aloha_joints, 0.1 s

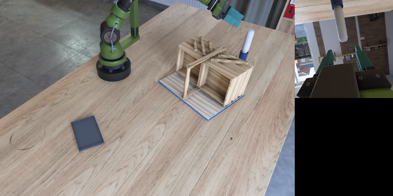R joints -43 28 18 98 -114 58 -79, 435 398 996, 91 15 -39, -16 99 0, 60. Camera 708 -728 1533, -41 59 -69, 82 57 1
[-0.755, 0.496, 0.312, 1.708, -1.982, 1.006, -1.377, 0.64]

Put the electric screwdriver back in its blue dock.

[-0.760, 0.459, 0.319, 1.702, -1.934, 1.014, -1.434, 0.64]
